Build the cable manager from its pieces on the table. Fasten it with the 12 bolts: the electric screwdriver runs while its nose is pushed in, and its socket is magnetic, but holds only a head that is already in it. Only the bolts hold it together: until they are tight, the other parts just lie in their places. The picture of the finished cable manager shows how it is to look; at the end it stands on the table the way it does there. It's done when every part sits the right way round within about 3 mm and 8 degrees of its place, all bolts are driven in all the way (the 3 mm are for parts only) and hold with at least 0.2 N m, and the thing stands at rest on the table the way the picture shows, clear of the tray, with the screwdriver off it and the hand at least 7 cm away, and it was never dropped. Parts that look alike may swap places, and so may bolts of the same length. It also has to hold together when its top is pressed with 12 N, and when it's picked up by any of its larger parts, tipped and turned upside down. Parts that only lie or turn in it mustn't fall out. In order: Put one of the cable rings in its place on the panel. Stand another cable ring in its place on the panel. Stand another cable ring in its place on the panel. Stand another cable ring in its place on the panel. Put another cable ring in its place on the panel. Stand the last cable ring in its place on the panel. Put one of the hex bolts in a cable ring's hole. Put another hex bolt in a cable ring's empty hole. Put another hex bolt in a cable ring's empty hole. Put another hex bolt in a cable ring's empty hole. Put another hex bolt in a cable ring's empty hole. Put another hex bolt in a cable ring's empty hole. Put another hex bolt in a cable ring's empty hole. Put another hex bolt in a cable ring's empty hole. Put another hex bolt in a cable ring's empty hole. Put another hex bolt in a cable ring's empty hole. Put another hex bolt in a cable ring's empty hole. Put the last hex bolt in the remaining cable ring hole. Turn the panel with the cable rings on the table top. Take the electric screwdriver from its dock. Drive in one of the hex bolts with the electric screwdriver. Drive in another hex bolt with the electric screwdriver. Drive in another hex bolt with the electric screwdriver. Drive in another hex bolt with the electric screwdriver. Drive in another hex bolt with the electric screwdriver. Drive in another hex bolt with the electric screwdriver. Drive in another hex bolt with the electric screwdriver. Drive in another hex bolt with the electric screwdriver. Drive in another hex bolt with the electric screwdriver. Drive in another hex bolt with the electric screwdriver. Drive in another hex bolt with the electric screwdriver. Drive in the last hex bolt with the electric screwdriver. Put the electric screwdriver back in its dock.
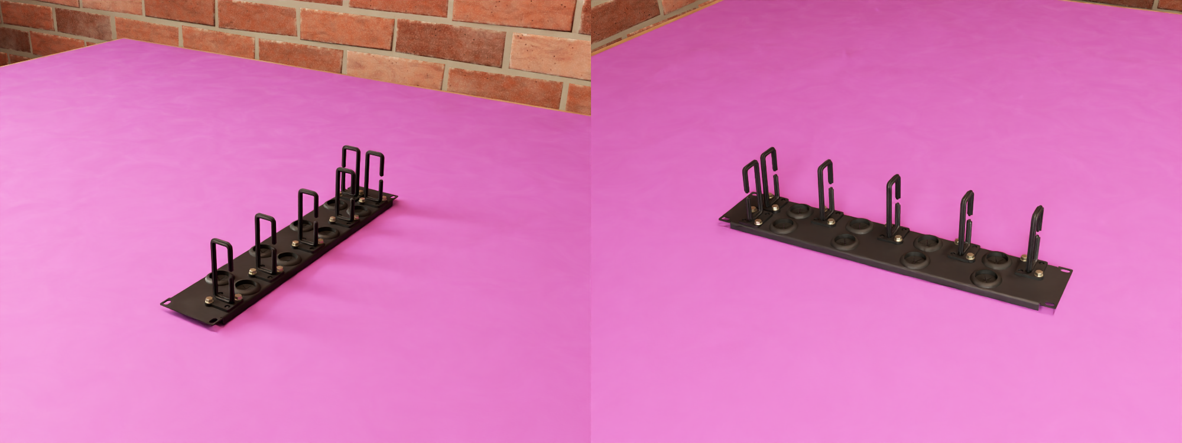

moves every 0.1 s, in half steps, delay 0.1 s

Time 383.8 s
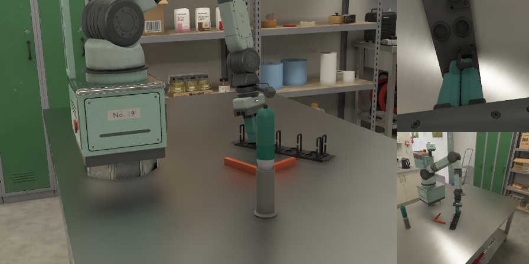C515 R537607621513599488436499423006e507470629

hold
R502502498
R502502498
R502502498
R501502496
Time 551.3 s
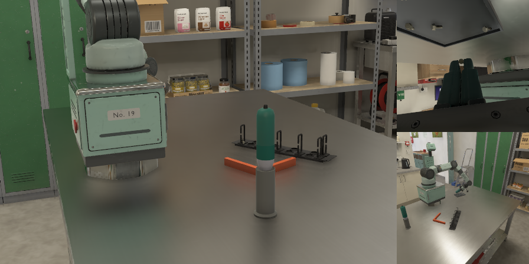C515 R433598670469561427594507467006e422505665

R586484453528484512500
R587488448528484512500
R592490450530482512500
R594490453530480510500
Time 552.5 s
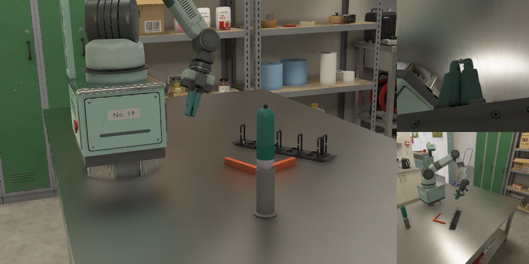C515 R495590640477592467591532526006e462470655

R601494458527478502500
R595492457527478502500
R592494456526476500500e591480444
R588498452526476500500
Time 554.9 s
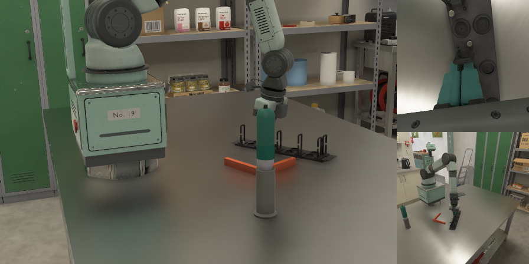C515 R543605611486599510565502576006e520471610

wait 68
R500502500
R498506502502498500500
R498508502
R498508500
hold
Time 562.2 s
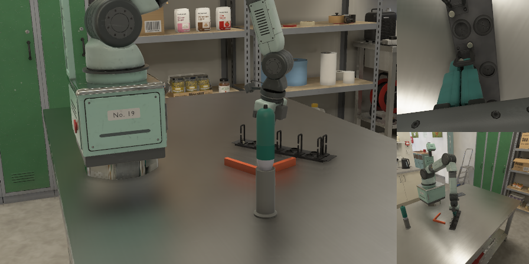C515 R542606611486598510564501577006e521472609

R498502500
R498502500
R498502500
R498502500
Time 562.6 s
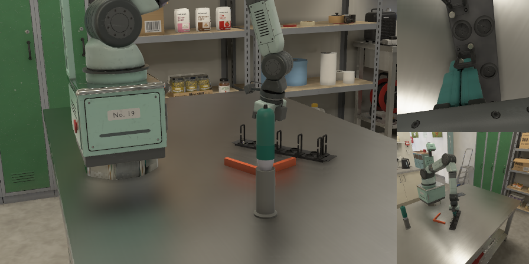C515 R542607611486598511564501577006e521473609

hold
R496502499
hold
R498502500
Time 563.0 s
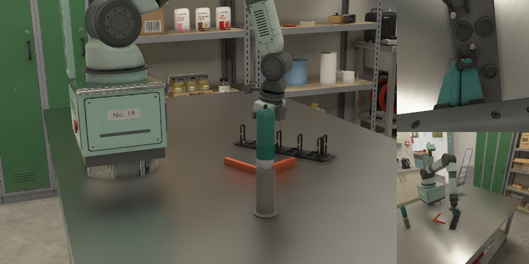C515 R541607611486598510564501577006e521472609

hold
R500500502
hold
R500502500
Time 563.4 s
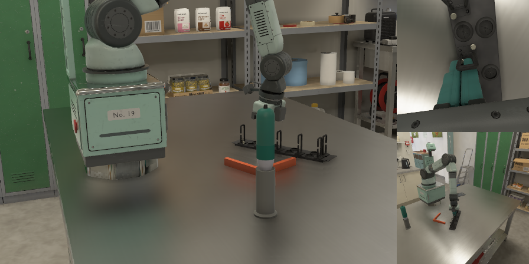C515 R541607611486598510564501577006e521473609

hold
R502502500
hold
hold
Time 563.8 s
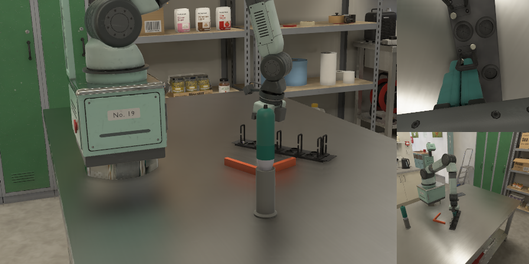C515 R542607611486598510564501577006e521473609

hold
hold
hold
hold
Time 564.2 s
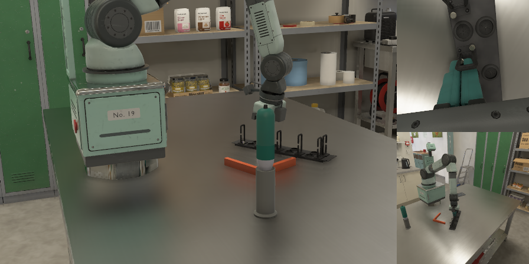C515 R542607611486598510564501577006e521473609

hold
hold
hold
hold
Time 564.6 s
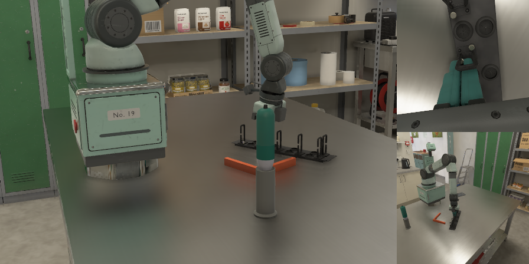C515 R542607611486598510564501577006e521473609

hold
hold
hold
hold
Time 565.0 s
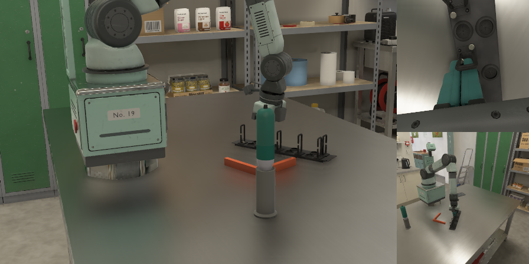C515 R542607611486598510564501577006e521473609

hold
hold
hold
hold
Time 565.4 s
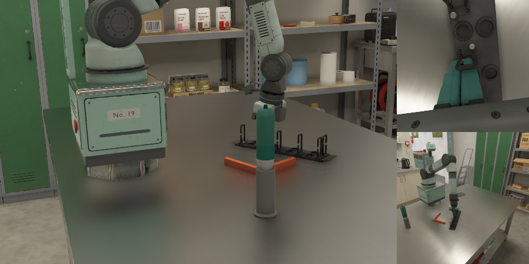C515 R542607611486598510564501577006e521473609

hold
hold
hold
hold
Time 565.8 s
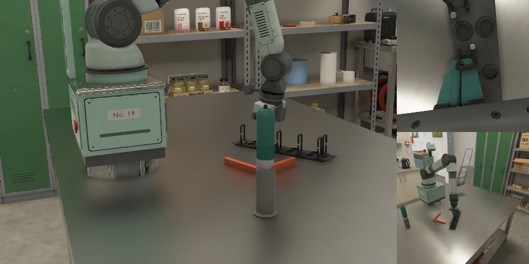C515 R542607611486598510564501577006e521473609

hold
hold
hold
hold
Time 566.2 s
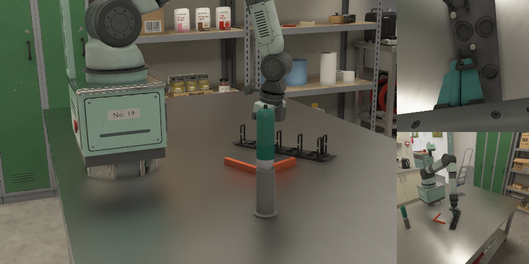C515 R542607611486598510564501577006e521473609

hold
hold
hold
hold
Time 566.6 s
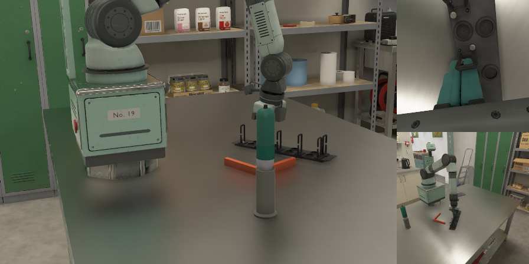C515 R542607611486598510564501577006e521473609

hold
hold
hold
hold
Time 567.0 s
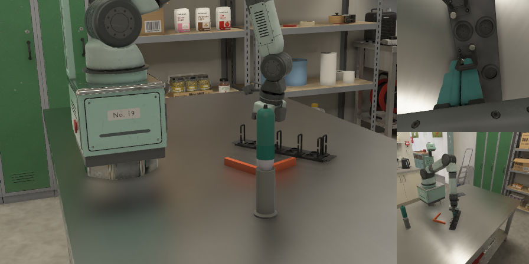C515 R542607611486598510564501577006e521473609

hold
hold
hold
R500500500500500500515
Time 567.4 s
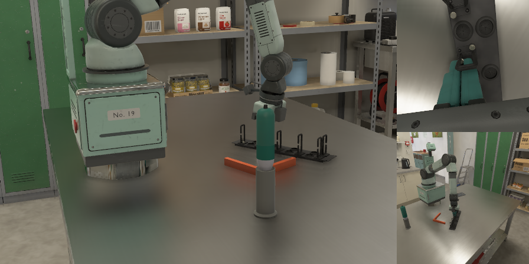C515 R542607611486598510564501577006e521473609

R500500500500500500505
hold
hold
hold
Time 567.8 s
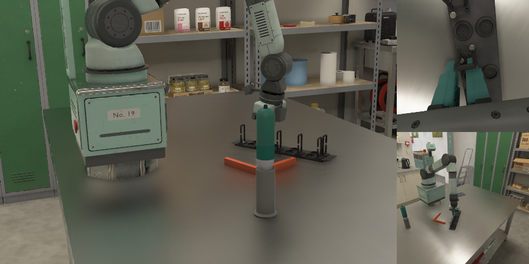C515 R542607611486598510564501577011e521473609

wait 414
R502496498
R502488498
R505472495
R509458493
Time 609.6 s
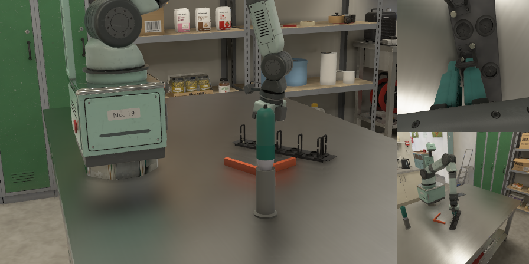C515 R542605611486598510564501577011e520471609

R512446496500500498500
R509442503498500498504
R495448519491502497500
R479458536487504494500
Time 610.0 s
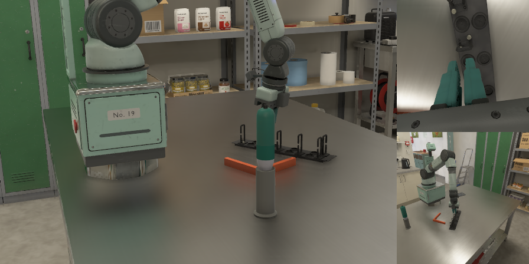C515 R544594611487599509564501577011e513462612

R465476560484506490500
R455488580480508489497
R448498583478508487500
R437502580478508485500
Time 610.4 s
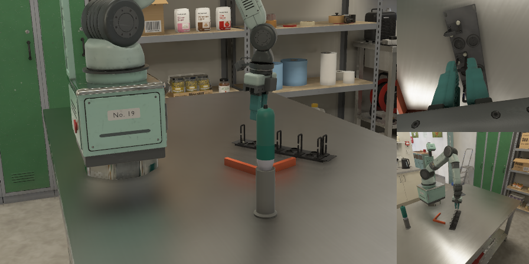C515 R536589625494600497568506573015e496460631

R430506569480508487500
R421506565482506487500
R416506559482506487500
R409508556482506487500
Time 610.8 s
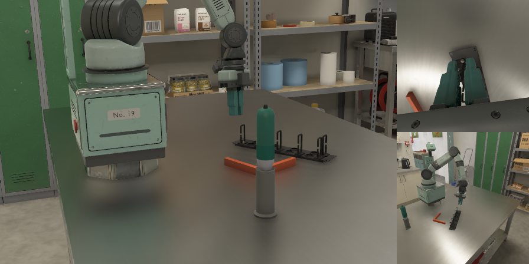C515 R520590639504598482573509568012e470464649

R410506550482506489500
R406506549482506489500
R404504545484508486500
R395504544483506484500
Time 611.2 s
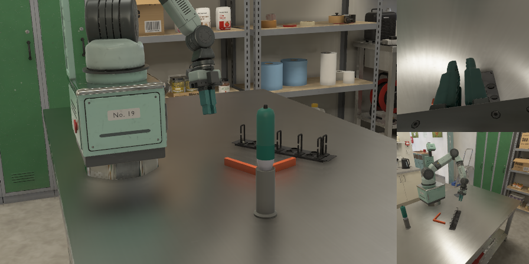C515 R500591650512594469577511563012e441472658

R397504540481506485500
R398504534480508485500e372558493
R400506531480508485500
R402510531481506483500
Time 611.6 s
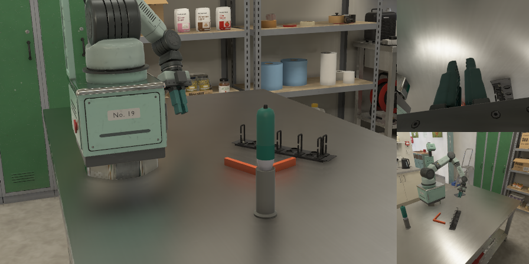C515 R478592658521587456581510557012e413484657

R402512533481506483500
R406510536481506483500e452544489
R409506542481506483500e482532499
R408502548481506483500e493536505
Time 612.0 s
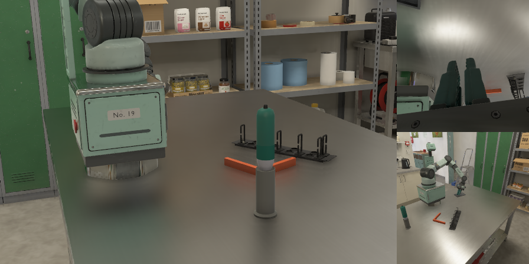C515 R460594664528578445584507553012e402492654

R411504552483506482500
R417508551483506484500
R428516545486504486500
R447522536488504490500e503580510
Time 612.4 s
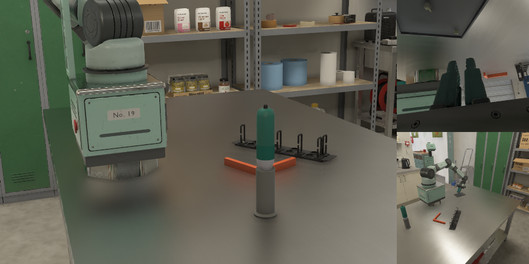C515 R440595675536566434587503549012e399504655

R465530525493504493500
R482532513495502497500e502562502
R493526505
R498518502
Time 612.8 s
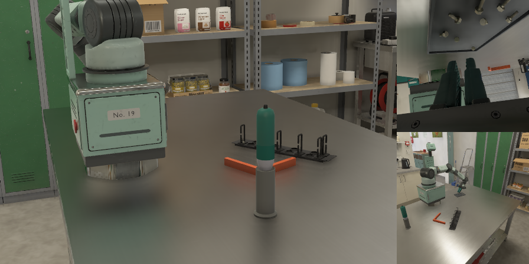C515 R431601681539559429588500548012e400521656

hold
R500504500
hold
R500500500
hold
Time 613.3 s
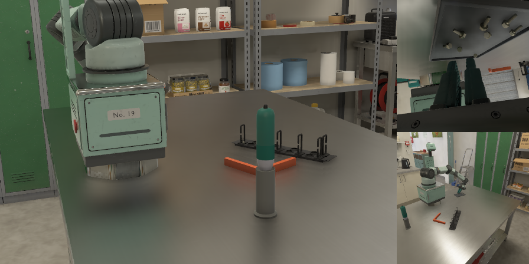C515 R431603681538559429588500547012e401522656

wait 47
R500506500
R498514502e497520496
R498516502
R500514500
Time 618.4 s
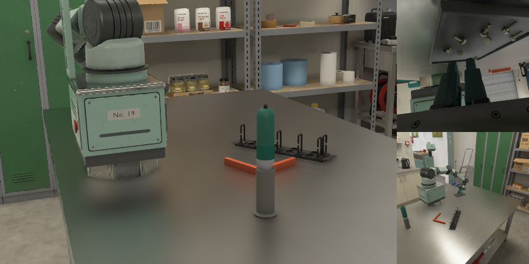C515 R431605681538559429588500548012e400525656

R502512500e497514496
R500510500
hold
hold
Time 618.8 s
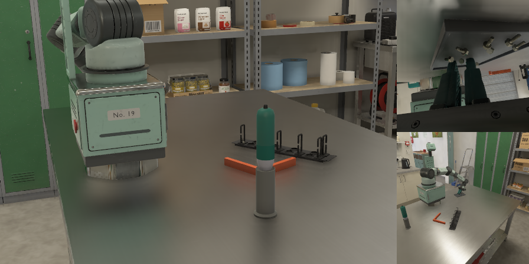C515 R431607681538559429588500548012e400527656

R500500500500500500488
hold
hold
hold
hold
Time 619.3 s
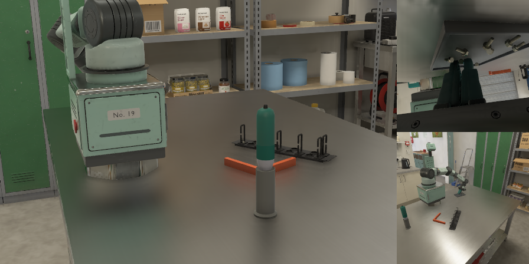C515 R431607681538559429588500548006e401527656

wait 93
R500498500
R500494500
R502486498502500500500e498476502
R505474495504502497500e499456504
R515464490507506493500e496440503
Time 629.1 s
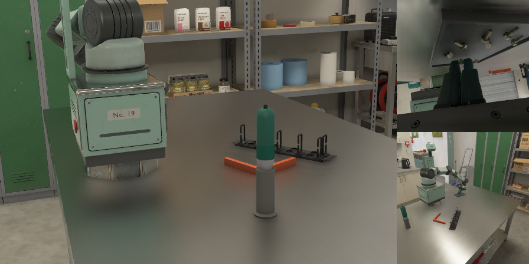C515 R432604681538560429588499547006e400522656

R531458479512512488500e496422499
R548460467519520481500e500410498
R564472454528528473500e505410495
R574486444534534471500e505422491
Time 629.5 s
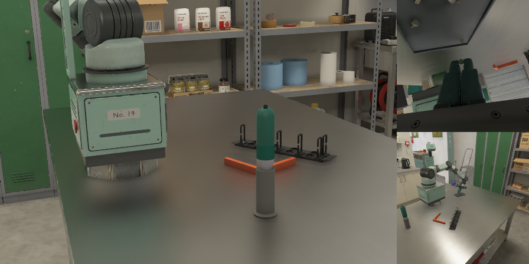C515 R442596674537565433593481532006e400504656

R580492441536538470500e507436491
R584490443536540468500
R587490444536544468500
R583490449534544471500
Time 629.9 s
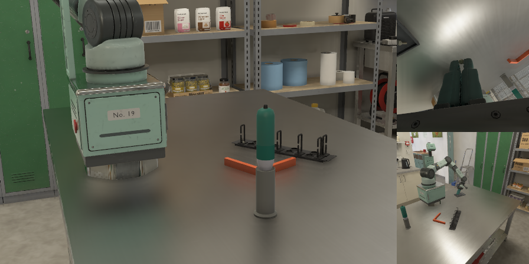C515 R459594662533574441590456495006e401493654

R585492449534544473500e502492498
R585494447535546475500e502504502
R584494451533546475500
R588492450533548477500
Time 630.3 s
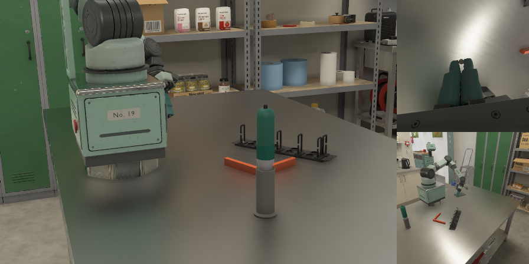C515 R478593651529581450571446454006e404492655

R585490449533548479500
R585490447533550479500
R586492451532552481500
R586494451530554483500e606466520
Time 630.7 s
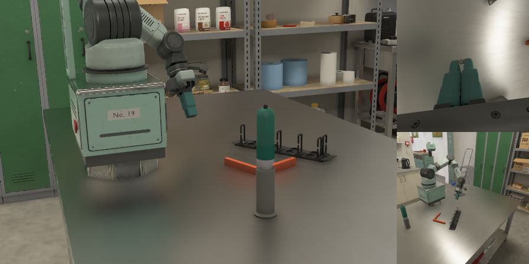C515 R496591640525588460539453421006e420486660

R586496453528552484500
R586496451528554486500
R589494448528556488500
R589492448529556490500
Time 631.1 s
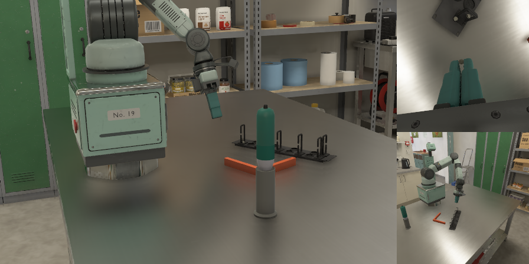C515 R515590629520593471499470405006e446479661

R588494450527554490500
R588496454525554492500
R588496454523554494500
R584502457522552497500
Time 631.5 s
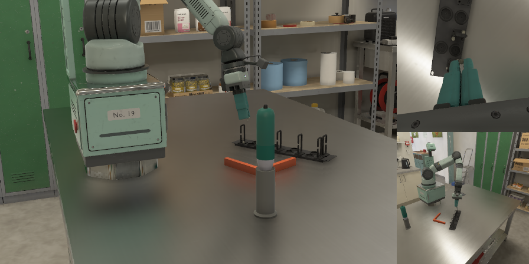C515 R534589619516597481459489409006e472475656

R575514460520544497500
R560530469514532498500
R541546480508518499500
R526554486504510499500
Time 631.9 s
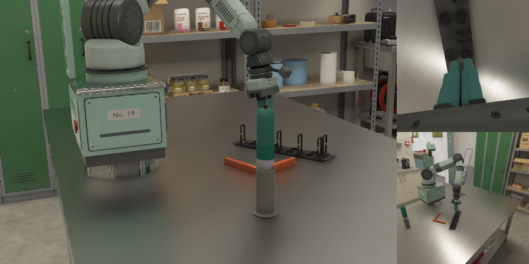C515 R548595612513599488437499422006e490481650

R511550492
R505544495e520536501
R504530497
R500518498
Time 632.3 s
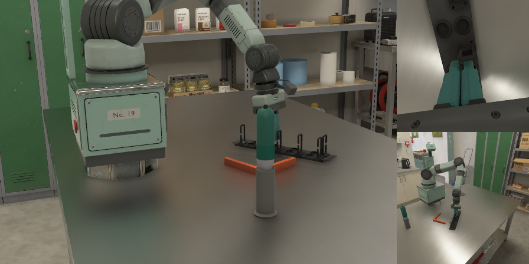C515 R549604610513599489436499423006e495488650

hold
hold
R500500500
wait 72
R504504497
R505506495502500502500
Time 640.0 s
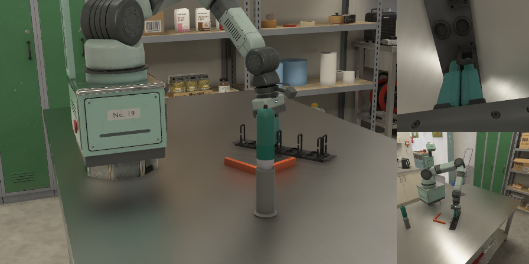C515 R549605610513599489436500423006e496489650

R503506495
R502504498500500500500
hold
R500502502
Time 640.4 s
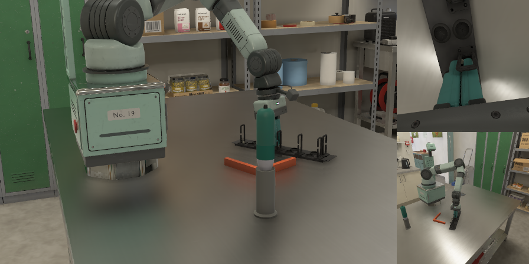C515 R550606610512599489436500423006e497490649

R500502500
hold
hold
hold
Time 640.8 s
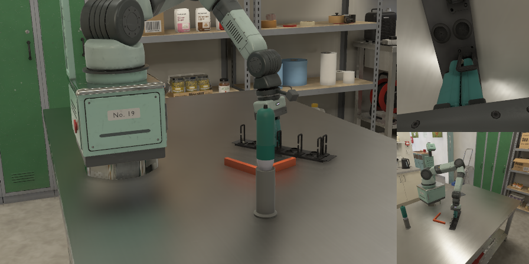C515 R550607610512599489436500423006e497490649

R502500498
hold
R504500497
hold
hold
